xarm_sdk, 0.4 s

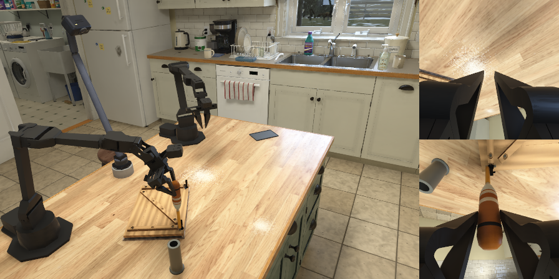R 503 -215 200, 44 26 -86, -51 86 0, 31. L 302 289 196, 19 -16 -97, 64 77 0, 15. Camera 1051 -849 784, -48 76 -44, 86 51 -5
right.set_servo_cartesian([502.8, -215.4, 200.0, 179.7, 30.5, -149.5])
right.set_gripper_position(397)
left.set_servo_cartesian([302.1, 289.3, 195.6, -180.0, 14.7, 140.2])
left.set_gripper_position(196)

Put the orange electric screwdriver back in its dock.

right.set_servo_cartesian([502.9, -215.1, 229.0, 179.6, 30.3, -149.7])
right.set_gripper_position(342)
